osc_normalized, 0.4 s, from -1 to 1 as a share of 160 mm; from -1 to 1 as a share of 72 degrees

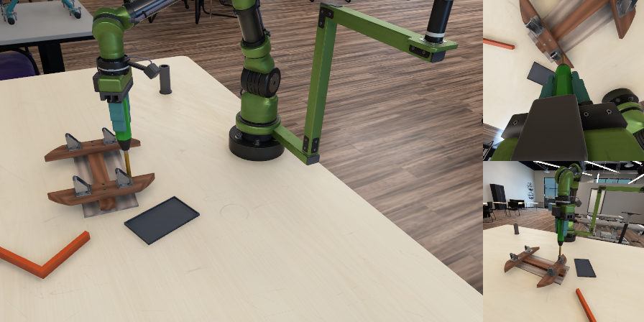R 406 62 201, -1 1 -100, -50 -87 0, 33. Camera 602 977 674, -42 -74 -54, -88 47 3

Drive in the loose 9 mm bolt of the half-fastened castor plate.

[0.000, 0.000, 0.000, 0.000, 0.000, 0.000, 1.00]
